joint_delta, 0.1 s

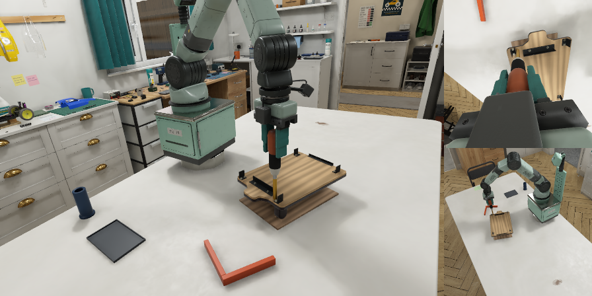R joints 5 36 -24 103 19 46 72, 447 -216 233, 0 0 -100, -94 35 0, 34. Camera 717 -763 517, -57 71 -41, 80 59 -8

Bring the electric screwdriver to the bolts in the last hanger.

R498499499501499499502490
